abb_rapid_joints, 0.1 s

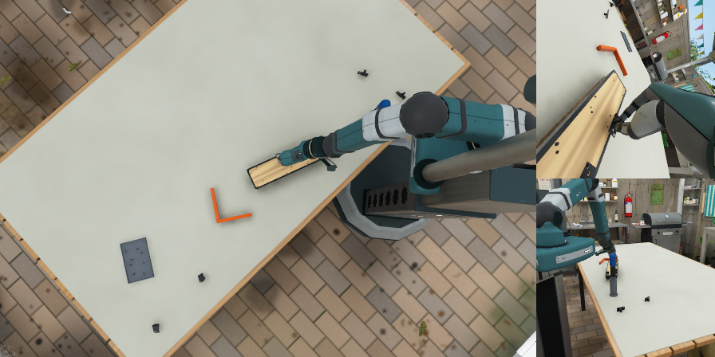R joints -96 57 107 -32 -28, -3 586 75, 25 27 -93, -47 87 12, 0, tips 15 38 124, 16 57 125, 6 44 66. Torso joints 710. Base. Camera -237 626 1386, 11 1 -99, 10 -99 1
MoveAbsJ [-96.3,56.6,107.1,-31.9,-27.9], vmax, fine, tool0;
g_MoveTo 0.0;
Set_thumb [14.9,38.1,124.3];
Set_index [16.2,56.6,125.3];
Set_middle [6.3,44.2,66.3];
Set_torso [710.3];
Set_base [0.0,0.0,0.0];

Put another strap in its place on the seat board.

MoveAbsJ [-96.9,58.0,106.2,-33.0,-28.4], vmax, fine, tool0;
Set_thumb [15.7,43.7,122.8];
Set_index [16.9,50.6,123.7];
Set_middle [6.2,44.2,66.0];
